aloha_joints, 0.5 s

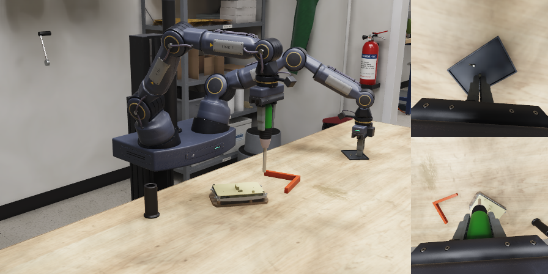R joints -13 43 -4 54 -17 87 11, 594 -173 254, 0 1 -100, 1 -100 -1, 35. L joints 18 59 -16 50 -5 64 -15, 595 451 15, -1 -1 -100, -15 99 -1, 3. Torso joints 454. Base. Camera 1480 -1347 644, -67 69 -28, 72 70 0
[0.309, 1.027, -0.276, 0.872, -0.084, 1.111, -0.256, 0.02, -0.229, 0.754, -0.073, 0.937, -0.292, 1.514, 0.190, 0.32, 0.454, 0.000, 0.000, 0.000]

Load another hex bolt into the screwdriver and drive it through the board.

[0.284, 0.976, -0.274, 0.878, -0.069, 1.187, -0.219, 0.05, -0.230, 0.753, -0.073, 0.935, -0.292, 1.517, 0.191, 0.27, 0.454, 0.000, 0.000, 0.000]
